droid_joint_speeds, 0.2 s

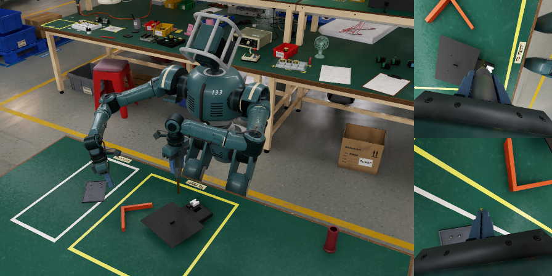R joints 65 52 -72 83 -88 75 -107, 512 -260 66, 2 34 -94, 72 65 25, 2. L joints 88 22 -78 97 -90 101 -26, 442 50 219, 0 0 -100, -98 17 0, 37. Torso joints 358. Base. Camera 1549 816 1202, -74 -42 -53, -49 87 -1

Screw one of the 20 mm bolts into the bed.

[-0.45, 0.10, 0.34, 0.36, 0.70, -0.64, 0.61, 1.00, 0.51, -0.38, -0.32, -0.43, 0.39, -0.19, 0.02, 1.00, 0.023, 0.000, 0.000, 0.00]
